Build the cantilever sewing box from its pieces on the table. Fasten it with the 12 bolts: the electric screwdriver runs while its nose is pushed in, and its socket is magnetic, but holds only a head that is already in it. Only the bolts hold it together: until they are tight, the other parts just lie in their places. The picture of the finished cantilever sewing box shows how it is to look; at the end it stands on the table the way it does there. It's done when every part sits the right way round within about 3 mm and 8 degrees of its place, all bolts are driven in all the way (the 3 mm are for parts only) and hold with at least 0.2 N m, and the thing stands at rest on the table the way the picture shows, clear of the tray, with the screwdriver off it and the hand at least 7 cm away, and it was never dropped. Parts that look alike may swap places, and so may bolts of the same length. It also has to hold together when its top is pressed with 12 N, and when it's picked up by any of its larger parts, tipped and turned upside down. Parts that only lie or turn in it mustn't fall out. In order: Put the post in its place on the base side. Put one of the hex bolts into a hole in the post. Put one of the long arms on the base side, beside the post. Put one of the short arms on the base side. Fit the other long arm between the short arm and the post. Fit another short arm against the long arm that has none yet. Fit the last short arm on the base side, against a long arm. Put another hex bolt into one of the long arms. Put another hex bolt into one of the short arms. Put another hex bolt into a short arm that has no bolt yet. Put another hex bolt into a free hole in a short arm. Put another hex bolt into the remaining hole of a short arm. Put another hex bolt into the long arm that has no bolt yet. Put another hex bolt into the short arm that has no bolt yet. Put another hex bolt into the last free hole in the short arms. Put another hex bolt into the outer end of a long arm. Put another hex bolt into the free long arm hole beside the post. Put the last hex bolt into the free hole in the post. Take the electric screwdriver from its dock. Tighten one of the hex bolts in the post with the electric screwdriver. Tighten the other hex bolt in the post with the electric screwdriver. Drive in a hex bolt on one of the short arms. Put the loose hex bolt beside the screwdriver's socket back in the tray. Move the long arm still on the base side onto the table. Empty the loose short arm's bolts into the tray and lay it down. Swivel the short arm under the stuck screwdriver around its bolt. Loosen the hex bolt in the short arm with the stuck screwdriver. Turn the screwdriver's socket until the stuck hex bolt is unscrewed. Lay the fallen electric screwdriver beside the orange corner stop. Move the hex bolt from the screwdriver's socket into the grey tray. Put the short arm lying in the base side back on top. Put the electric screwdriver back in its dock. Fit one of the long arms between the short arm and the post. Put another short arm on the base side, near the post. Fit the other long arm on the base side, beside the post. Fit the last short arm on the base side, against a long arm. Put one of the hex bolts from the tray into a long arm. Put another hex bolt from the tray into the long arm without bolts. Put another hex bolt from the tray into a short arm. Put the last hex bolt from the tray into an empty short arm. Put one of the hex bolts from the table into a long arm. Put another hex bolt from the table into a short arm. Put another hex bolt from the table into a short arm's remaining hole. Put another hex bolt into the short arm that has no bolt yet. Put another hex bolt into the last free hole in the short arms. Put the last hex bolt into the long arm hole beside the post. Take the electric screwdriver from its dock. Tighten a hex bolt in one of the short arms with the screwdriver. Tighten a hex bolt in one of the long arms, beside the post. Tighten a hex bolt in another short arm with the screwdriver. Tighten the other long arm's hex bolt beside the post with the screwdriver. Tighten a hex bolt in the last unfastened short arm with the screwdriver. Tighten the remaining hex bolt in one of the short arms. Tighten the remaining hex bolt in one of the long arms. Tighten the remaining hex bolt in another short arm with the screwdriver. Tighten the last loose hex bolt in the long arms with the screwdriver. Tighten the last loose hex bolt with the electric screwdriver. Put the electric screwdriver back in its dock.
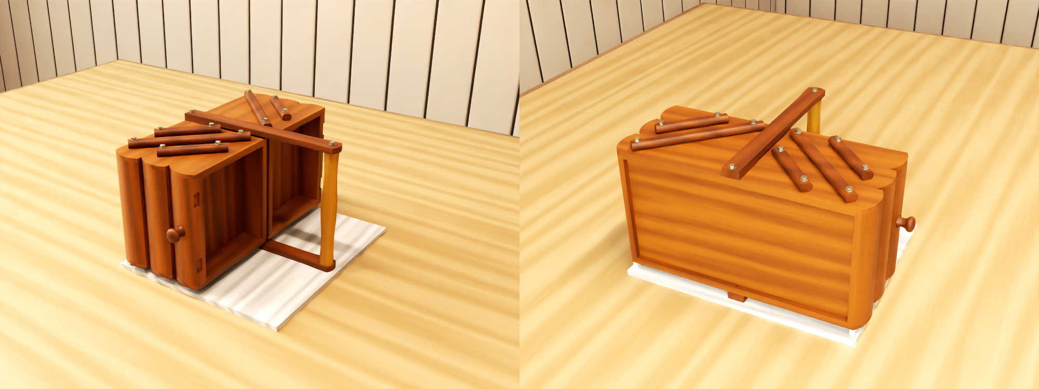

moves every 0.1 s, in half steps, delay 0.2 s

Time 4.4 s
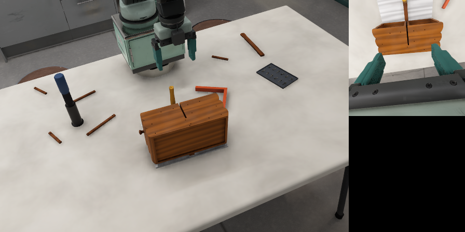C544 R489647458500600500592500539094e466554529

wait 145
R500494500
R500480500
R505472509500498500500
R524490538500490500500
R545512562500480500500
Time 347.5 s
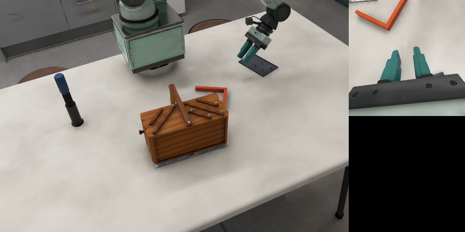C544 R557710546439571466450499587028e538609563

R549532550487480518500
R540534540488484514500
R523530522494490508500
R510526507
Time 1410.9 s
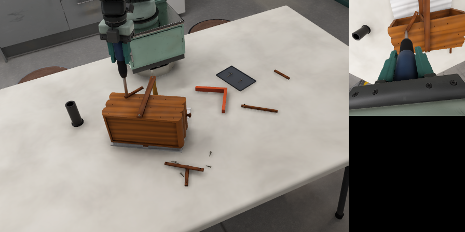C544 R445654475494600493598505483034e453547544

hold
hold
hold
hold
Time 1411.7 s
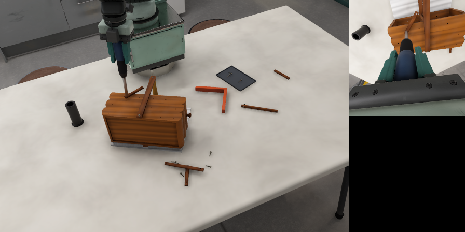C544 R445654475494600492598504483034e453547545

hold
hold
R504518504499500493500
hold
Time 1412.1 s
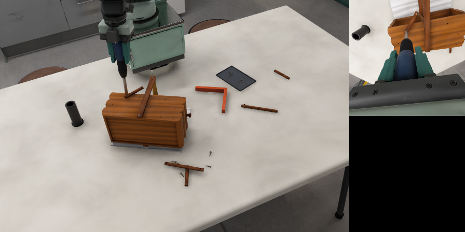C544 R445654475494600492598504483034e452547545

hold
hold
hold
hold
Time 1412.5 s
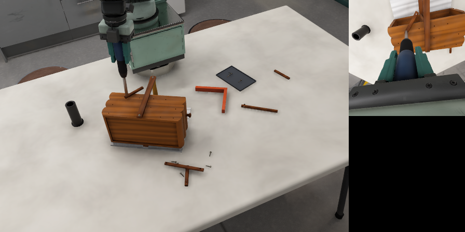C544 R445654475494600492598505482034e453547545

hold
R503518506
hold
hold
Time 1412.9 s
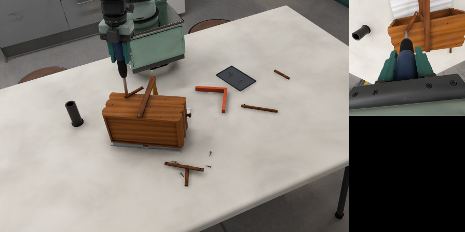C544 R445654475494600492598505482034e453547545

hold
R503518506499500490500
hold
hold
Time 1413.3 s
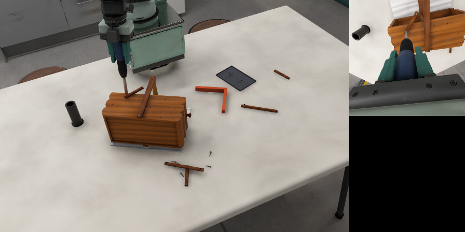C544 R445654475494599492598504482034e452547545

hold
hold
hold
hold
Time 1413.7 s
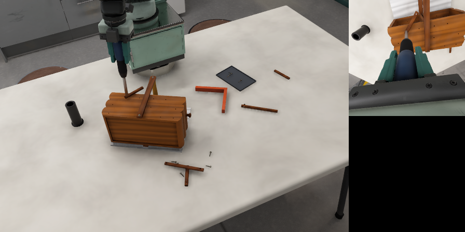C544 R445654475494599492598504482034e452547545

R504518507499500490500
hold
hold
hold
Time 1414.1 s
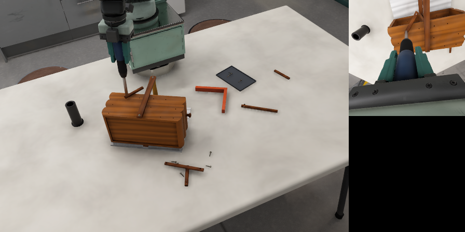C544 R444654475495599491598504482034e452546545

hold
R503518506
hold
hold
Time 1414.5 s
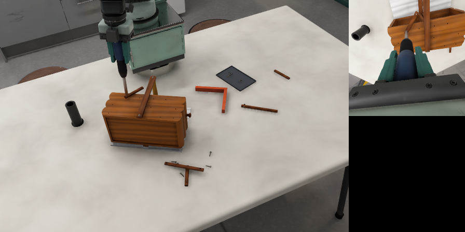C544 R444654475495599491598504482034e452546545

hold
R503518506500500489500
hold
R504518507499500490500
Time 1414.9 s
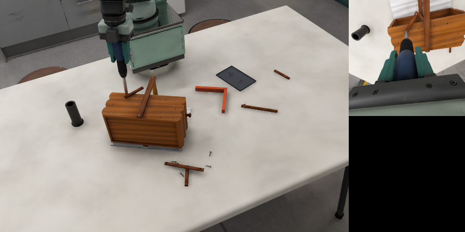C544 R444654475495599491598504482034e452546545

hold
hold
R503518506500500489500
hold
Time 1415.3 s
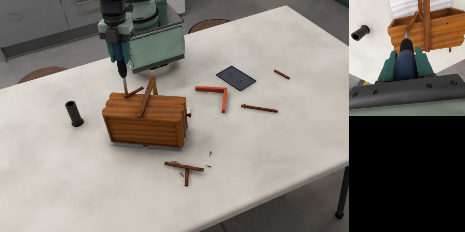C544 R444654475495599491598503482034e452546546

hold
hold
hold
R504518507500498489500
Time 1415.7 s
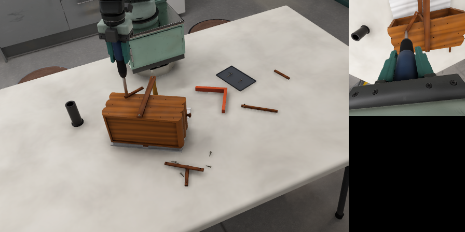C544 R444654475496600491598503482034e452546545

hold
hold
R504518507500500489500
hold
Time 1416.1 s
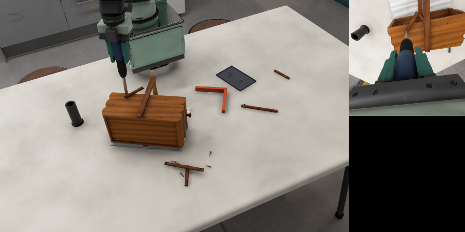C544 R444654475496599491598503483034e452546546

hold
R504518507500500489500
hold
hold
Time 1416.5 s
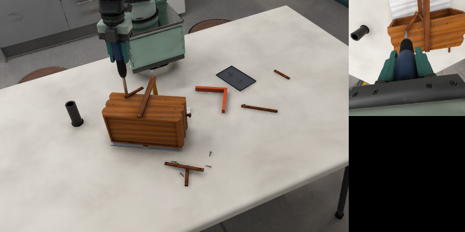C544 R444654475496599491598502483034e452546546

hold
hold
hold
hold
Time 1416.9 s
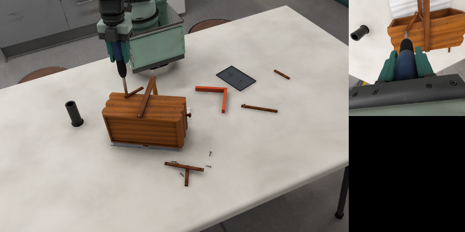C544 R444654475496599491598502483034e452546546

hold
hold
hold
hold
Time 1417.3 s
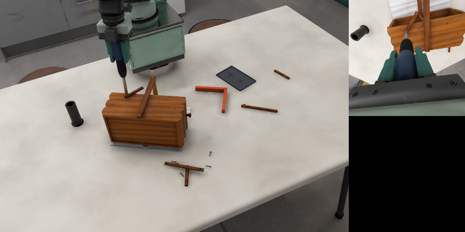C544 R444654475496599491598502483034e452546546

hold
hold
hold
hold
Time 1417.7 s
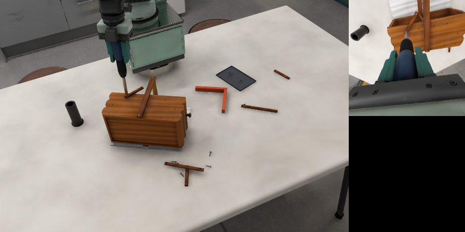C544 R444654475496599491598502483034e452546546

hold
hold
R504518504
R504518504502500487500
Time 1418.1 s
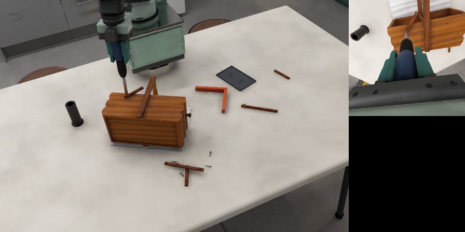C544 R444654475496599491598502483034e452546546

hold
hold
hold
R504518507
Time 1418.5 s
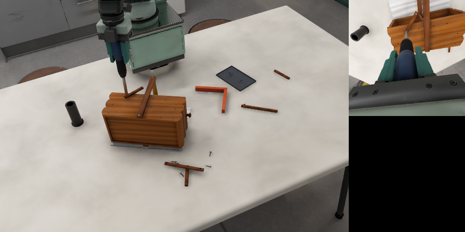C544 R444654475497600491598502482034e452546546

hold
hold
hold
R503518506502500487500
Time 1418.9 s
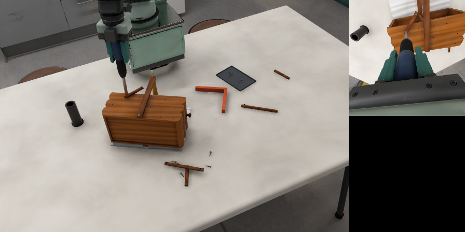C544 R444654475497600491598502482034e452546546

hold
hold
hold
hold
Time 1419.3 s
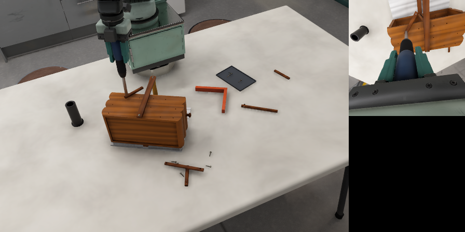C544 R444654475497600491598501482034e452546546

R504518507502500487500
hold
hold
hold
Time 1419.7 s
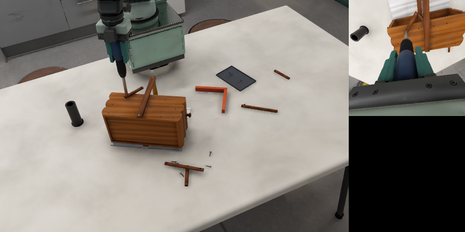C544 R443654475498600491598501482034e451546546

hold
hold
hold
R503518506502500487500
